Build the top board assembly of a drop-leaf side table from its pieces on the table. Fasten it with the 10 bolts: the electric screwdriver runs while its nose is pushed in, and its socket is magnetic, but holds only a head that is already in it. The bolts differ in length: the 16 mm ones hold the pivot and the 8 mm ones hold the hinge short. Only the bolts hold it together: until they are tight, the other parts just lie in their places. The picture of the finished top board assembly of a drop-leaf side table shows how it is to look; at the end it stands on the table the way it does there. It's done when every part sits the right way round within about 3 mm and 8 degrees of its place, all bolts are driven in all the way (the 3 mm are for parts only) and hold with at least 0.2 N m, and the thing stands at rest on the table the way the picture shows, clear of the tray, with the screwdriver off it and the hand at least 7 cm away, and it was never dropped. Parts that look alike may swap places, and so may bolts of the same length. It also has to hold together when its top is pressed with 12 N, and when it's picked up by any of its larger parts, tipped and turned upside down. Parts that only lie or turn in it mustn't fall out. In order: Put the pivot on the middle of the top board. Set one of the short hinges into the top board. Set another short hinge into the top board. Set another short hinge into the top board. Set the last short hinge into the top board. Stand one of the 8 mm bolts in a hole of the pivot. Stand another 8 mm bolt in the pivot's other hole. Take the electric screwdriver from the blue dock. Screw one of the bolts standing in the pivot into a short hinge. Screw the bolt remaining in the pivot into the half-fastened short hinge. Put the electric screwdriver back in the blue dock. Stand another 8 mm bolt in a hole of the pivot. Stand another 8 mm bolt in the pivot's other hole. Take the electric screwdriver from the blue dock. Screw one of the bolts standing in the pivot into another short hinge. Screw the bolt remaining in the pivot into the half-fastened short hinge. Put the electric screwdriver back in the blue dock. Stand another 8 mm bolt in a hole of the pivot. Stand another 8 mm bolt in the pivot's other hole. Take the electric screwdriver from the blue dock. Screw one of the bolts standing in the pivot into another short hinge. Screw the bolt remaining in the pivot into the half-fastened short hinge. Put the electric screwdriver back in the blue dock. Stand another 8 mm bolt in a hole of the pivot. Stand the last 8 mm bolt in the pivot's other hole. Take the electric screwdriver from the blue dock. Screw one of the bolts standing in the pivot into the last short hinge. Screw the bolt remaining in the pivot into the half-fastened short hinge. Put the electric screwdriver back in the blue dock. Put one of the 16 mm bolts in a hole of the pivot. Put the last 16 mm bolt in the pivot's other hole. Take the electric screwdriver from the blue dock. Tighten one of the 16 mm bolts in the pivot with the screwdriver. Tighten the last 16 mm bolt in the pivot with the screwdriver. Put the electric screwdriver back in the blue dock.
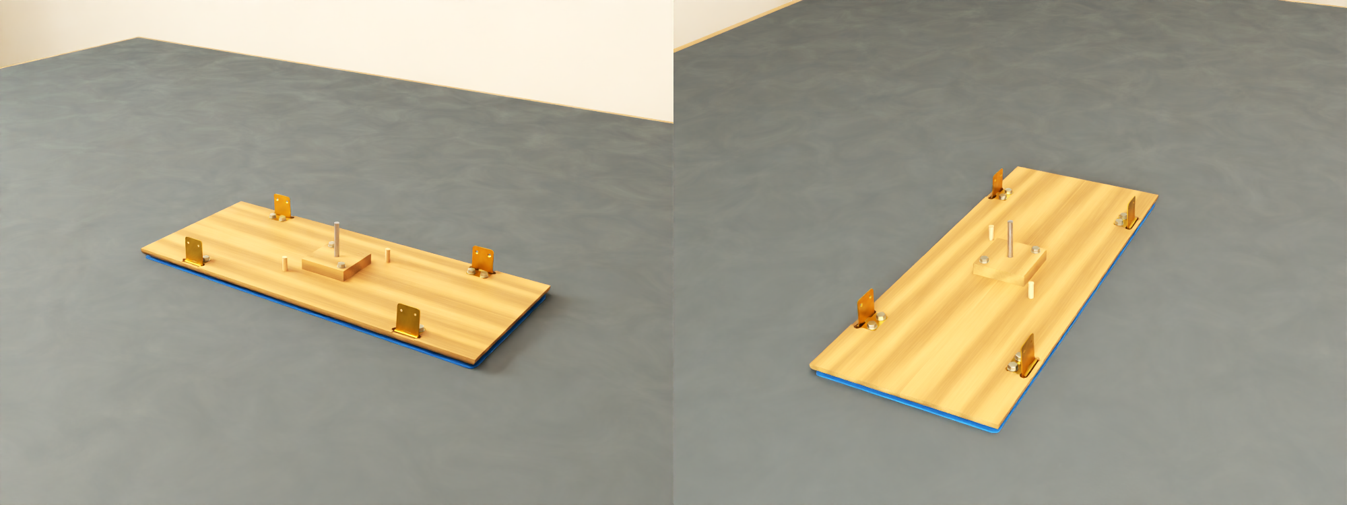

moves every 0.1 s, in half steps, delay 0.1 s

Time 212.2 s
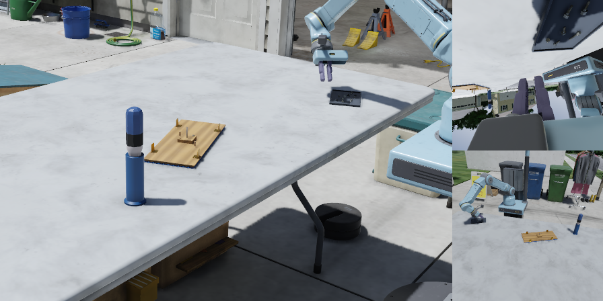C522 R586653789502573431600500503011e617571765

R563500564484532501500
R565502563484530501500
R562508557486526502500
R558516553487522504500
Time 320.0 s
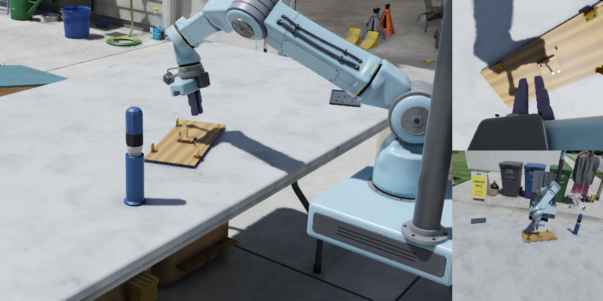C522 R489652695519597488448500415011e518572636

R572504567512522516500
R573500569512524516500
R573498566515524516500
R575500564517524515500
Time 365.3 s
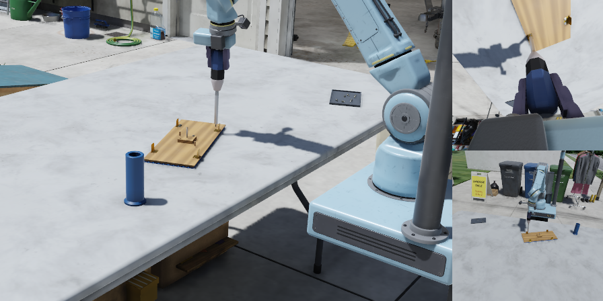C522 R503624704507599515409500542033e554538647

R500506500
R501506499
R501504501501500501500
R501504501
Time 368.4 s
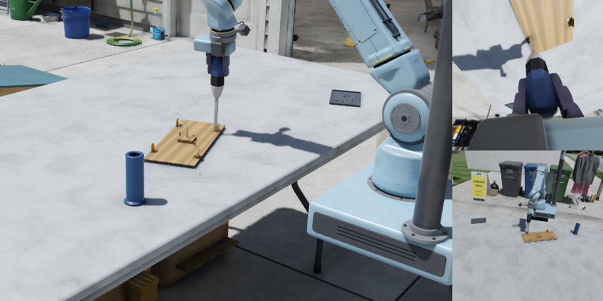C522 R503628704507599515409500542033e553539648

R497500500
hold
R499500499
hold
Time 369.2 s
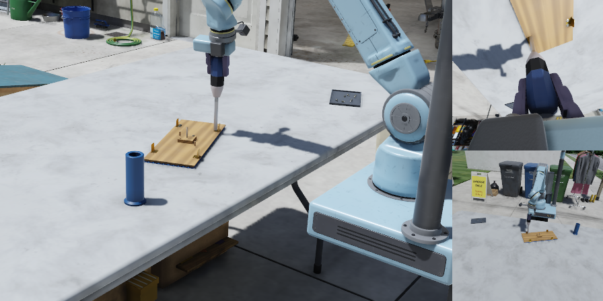C522 R503628704507599516409500542033e553539648

hold
R500498500
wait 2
Re523500530
hold
R501500501
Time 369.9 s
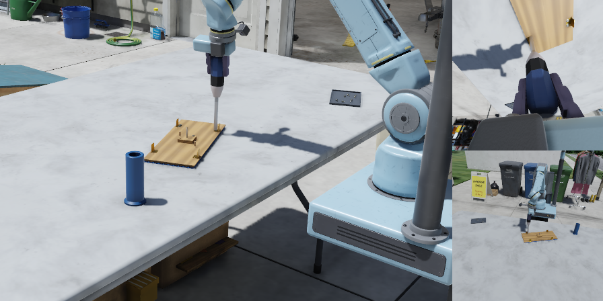C522 R503628704507598516409500542033e556539652

R499504499
R500506500
R500508500
R499508501
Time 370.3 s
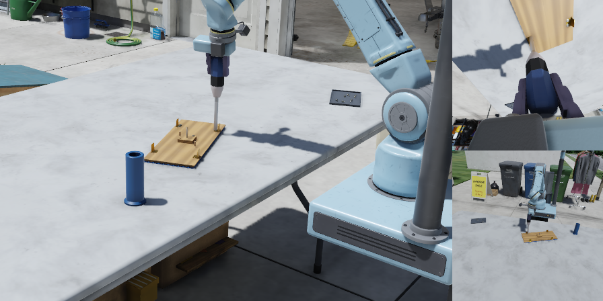C522 R503628704507598516409499541033e556539652

R499508501
R500508500
R500508500
R500508500
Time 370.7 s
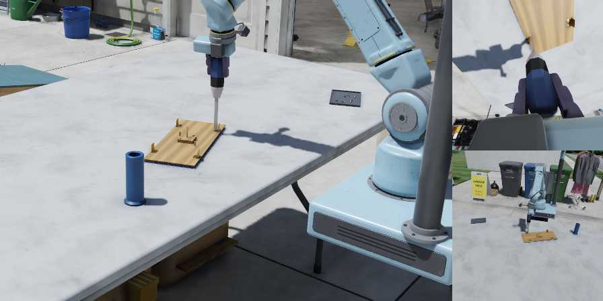C522 R503629704507598516409499541033e556539652

R499510501
hold
hold
R500510500
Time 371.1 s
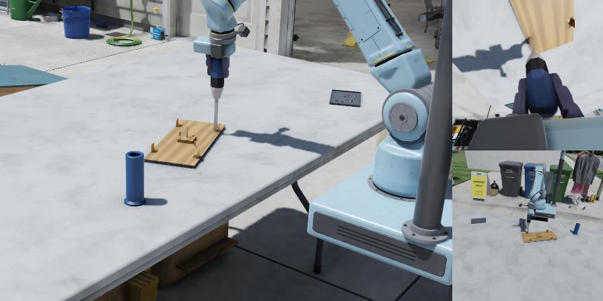C522 R503629704507598516409500541033e556539652

hold
hold
hold
R499510501
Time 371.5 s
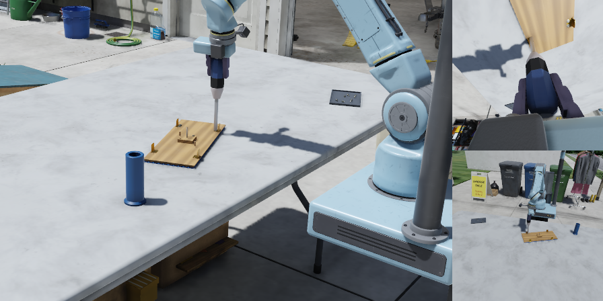C522 R503629704507598516409499541033e556539652

hold
R500510500
R500510500
hold
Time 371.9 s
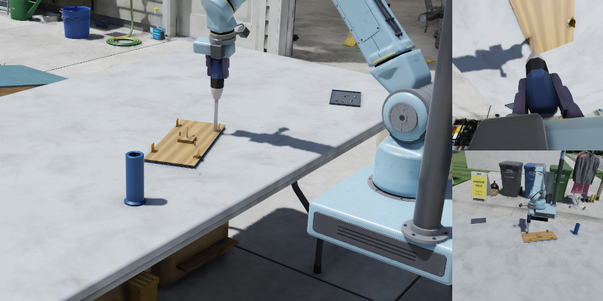C522 R503629704507598516409499541033e555539652

hold
R500512500
hold
R499510501
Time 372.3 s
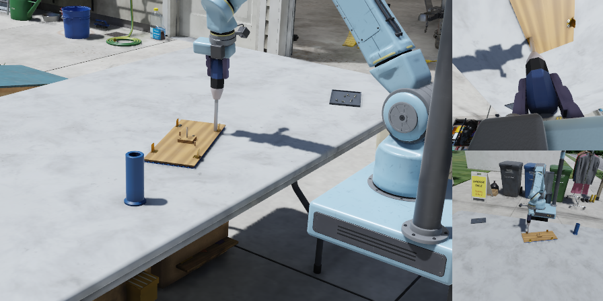C522 R503630704507598516409499541033e555539652

hold
hold
R500510500
hold
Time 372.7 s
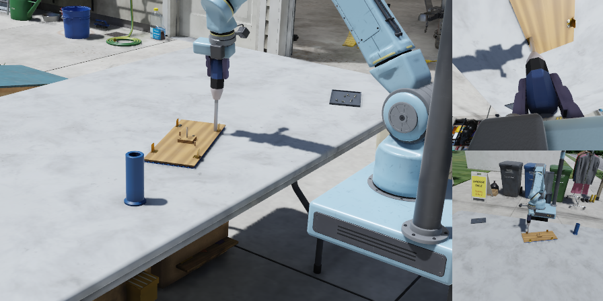C522 R503630704507598516409500541033e555539652

R500510500
hold
hold
hold
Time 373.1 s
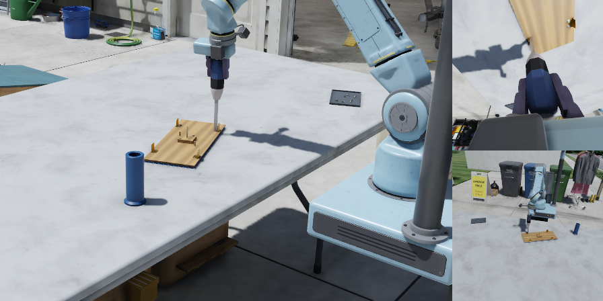C522 R503630704507598516409499541033e555539652

R500510500
hold
Re512506522
hold
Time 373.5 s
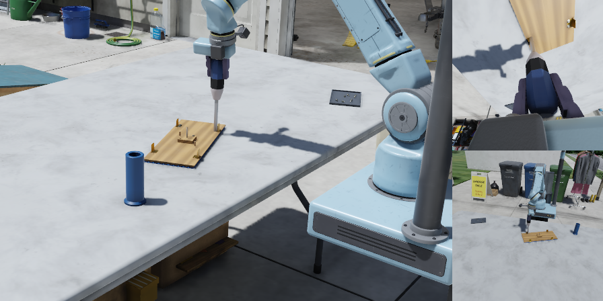C522 R503630704507598516409499541033e555539652

hold
hold
R499504501
R500482503
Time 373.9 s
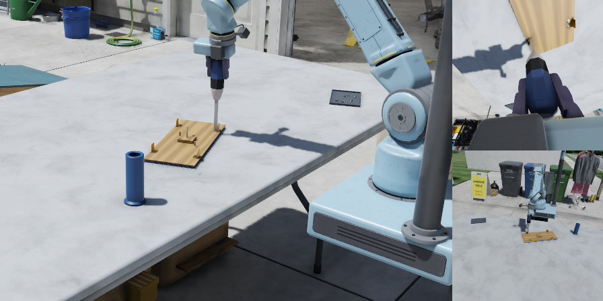C522 R503630704507598516409499542033e557540654

R497458500500502500500
R490432490500510500500
R481426477500516500500
R466454458501520501500
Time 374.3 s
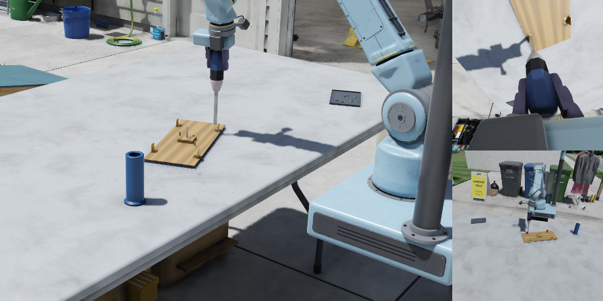C522 R502622703508599515410500544033e559538652

R456484445500522500500
R455496444500522500500
R460496452500520500500
R466500458500514500500
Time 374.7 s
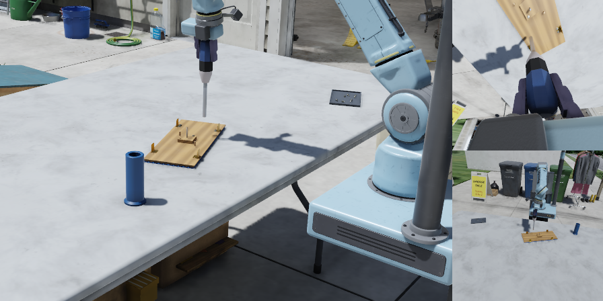C522 R493616691510598514420499560033e553537645

R473508468500510500500
R484516480500506500500
R495516491
R499510496500502500500
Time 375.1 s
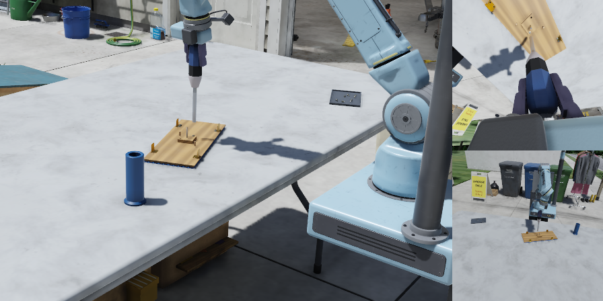C522 R488618686511598513424500565033e550539644

hold
hold
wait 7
R500500500
R500506500
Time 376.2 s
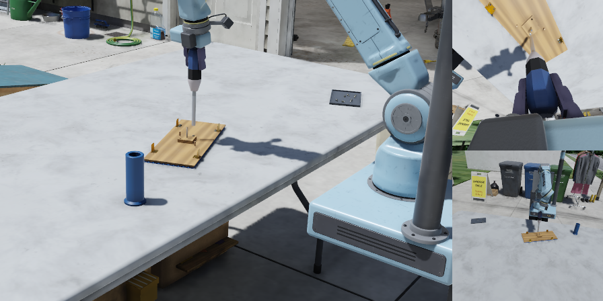C522 R488619685511598513424500565033e550539644

R499510501
R499510501
R501512501
R503512500
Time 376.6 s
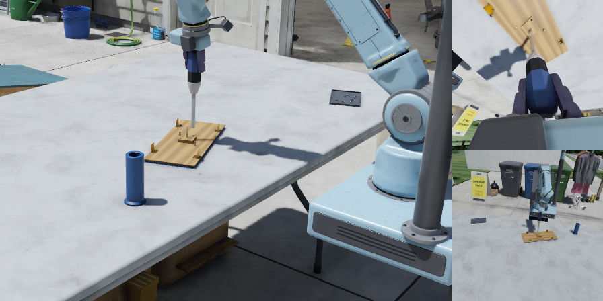C522 R488621685511598513424500565033e549540644

R500512500
R500512500
R500512500
R500510500
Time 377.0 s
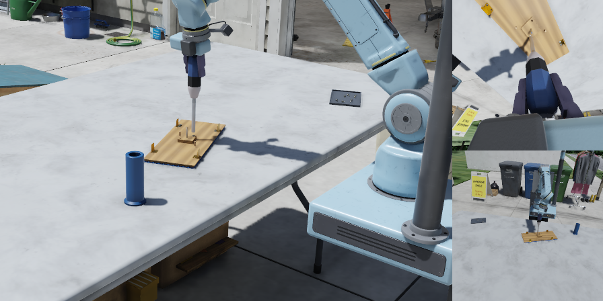C522 R488624685511598513424500565033e548541645

R500510500
R501510501
R500498500
hold
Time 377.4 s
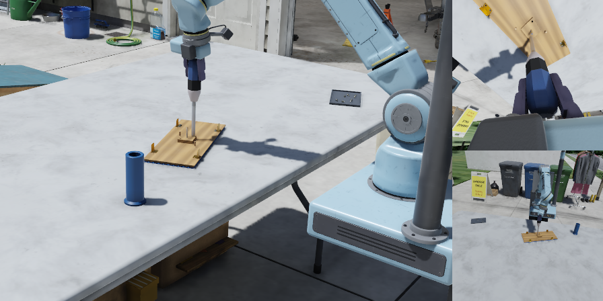C522 R488626685511599513424500565033e548541645

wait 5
R500500500
R500504500
R500506500
R500508500
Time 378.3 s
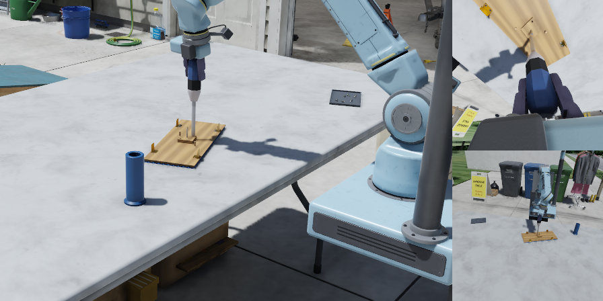C522 R488626685511598513424500565033e548541645

R500508500
R500498500
hold
hold
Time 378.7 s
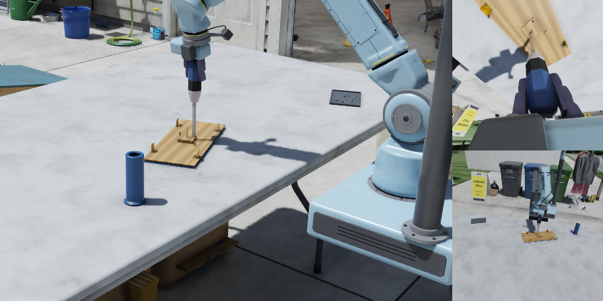C522 R488627685512598513424500565033e548541645

hold
hold
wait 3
R500494500
R500490500
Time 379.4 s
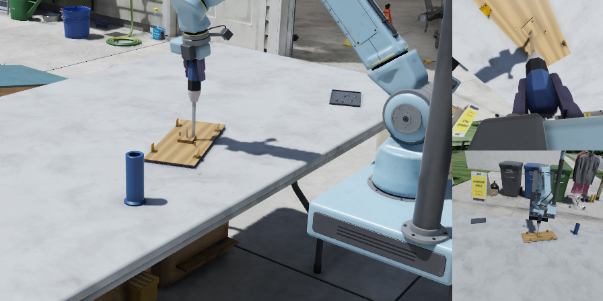C522 R488626685511598513424500565033e548541645

R500488500
R500488500
R500488500
R500488500
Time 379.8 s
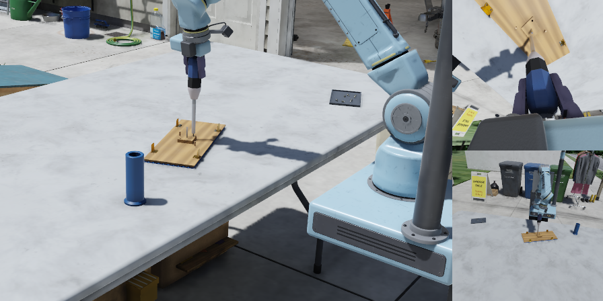C522 R488624685511598513424500565033e548541645

hold
hold
hold
hold
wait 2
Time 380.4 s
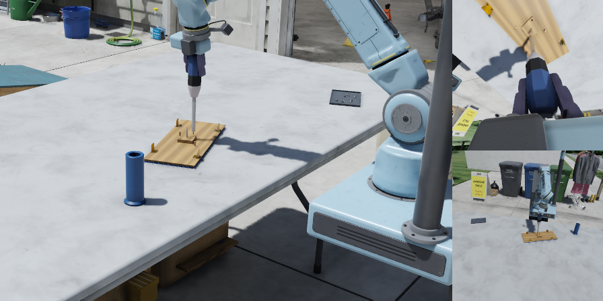C522 R488623685511598513424500565033e549540645

hold
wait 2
R500496500
R499478499
R500458500
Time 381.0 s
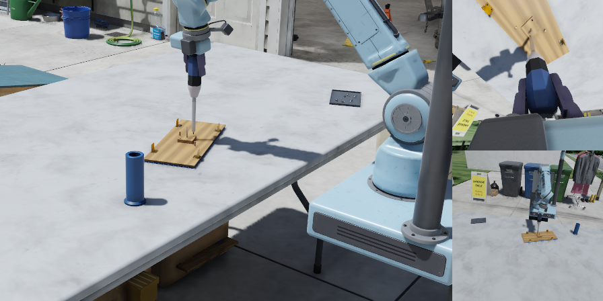C522 R488623685512598513424500565033e549540645

R511454514501494501500
R526466536500488500500
R541480552500482500500
R545494556500478500500
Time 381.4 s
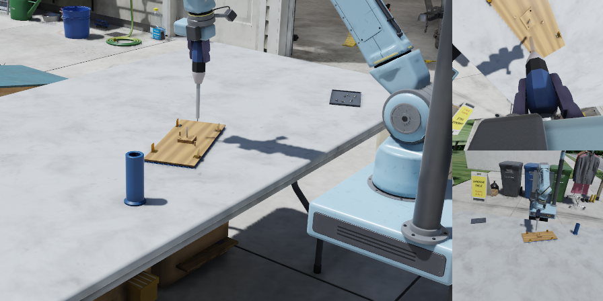C522 R492615690511598514420500561033e552538645

R542500554500478500500
R537502551501478501500
R530510540501482501500
R523520530500488500500
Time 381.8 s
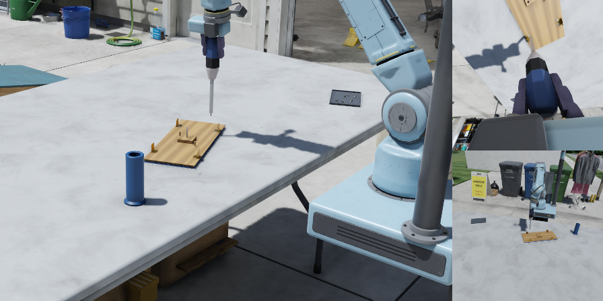C522 R500615702508598516412500547033e558536650

R514526520500492500500
R508524512
R504514504500498500500
hold
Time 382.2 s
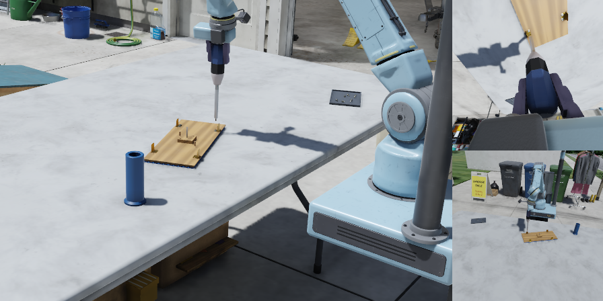C522 R503621706507598516409500542033e559538653

hold
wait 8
R500500500
R503504500
R503508500
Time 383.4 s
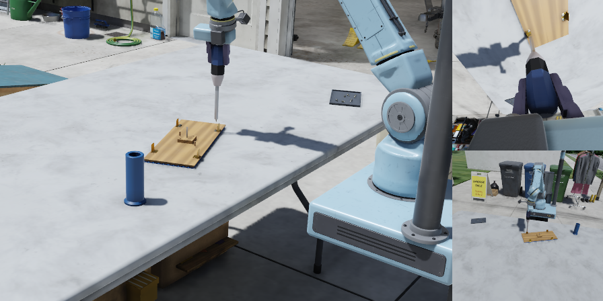C522 R503621706507598516409500542033e559538653

R501508501
R501508501
R503508503
R503508500
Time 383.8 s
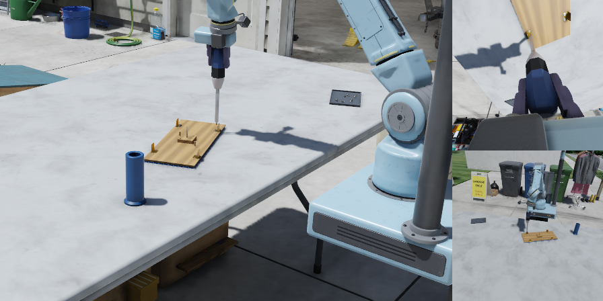C522 R503623706507598516409500542033e559538654

R501508499
R500506500
R500504500
R500502500
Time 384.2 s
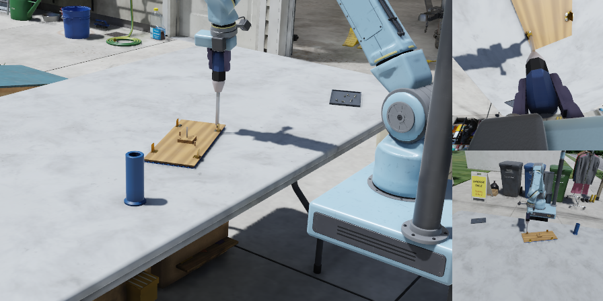C522 R504626706507598516409500542033e559539655

R499500499
hold
hold
R500498500
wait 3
R500500500
R499502501
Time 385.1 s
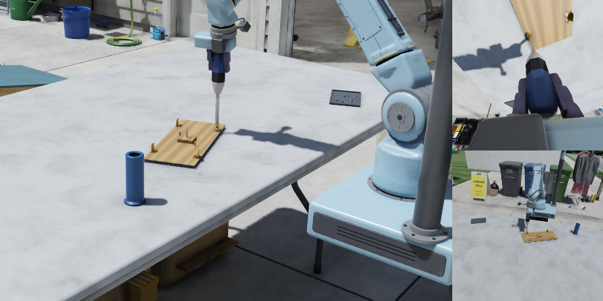C522 R503626706507598516409500542033e558539655

R499504501
R500504500
R500504500
R500504500
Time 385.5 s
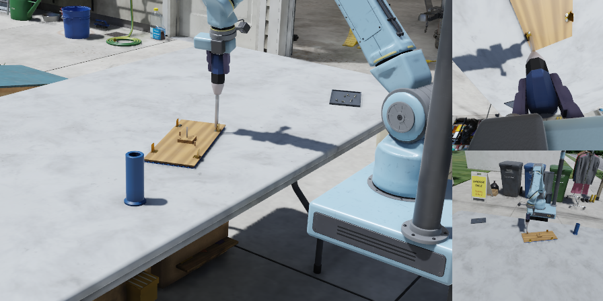C522 R503627706507598516409500542033e558540655

R500504500
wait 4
R500500500
hold
R499500499
hold
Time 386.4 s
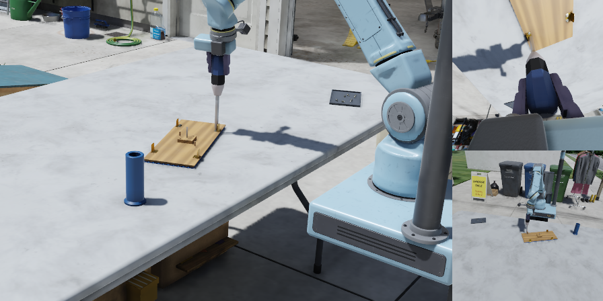C522 R503628706507598516409500542033e558540655

R501500499
hold
R501498501
hold
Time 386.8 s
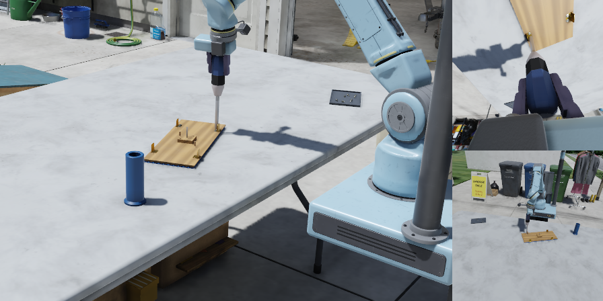C522 R503628706507598516409500542033e558540655

R500500503
hold
R499500501
hold
